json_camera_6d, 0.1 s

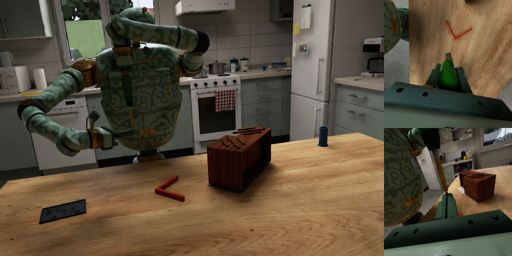R -223 15 1061, 80 -15 58, 60 19 -78, 2. L -224 -129 1024, 7 96 28, 20 26 -94, 35. Base. Camera 538, -7 -96 -28
{"right": {"position": [-0.223, 0.015, 1.061], "rotation": [-0.007, -0.970, -0.242, 0.599, 0.190, -0.778], "gripper": 0.002}, "left": {"position": [-0.224, -0.129, 1.024], "rotation": [0.977, -0.119, 0.177, 0.203, 0.265, -0.943], "gripper": 0.035}, "base": [0.000, 0.000, 0.000]}

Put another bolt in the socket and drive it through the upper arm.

{"right": {"position": [-0.223, 0.015, 1.061], "rotation": [-0.006, -0.971, -0.241, 0.600, 0.189, -0.778], "gripper": 0.000}, "left": {"position": [-0.225, -0.124, 1.026], "rotation": [0.977, -0.121, 0.176, 0.202, 0.265, -0.943], "gripper": 0.025}, "base": [0.000, 0.000, 0.000]}
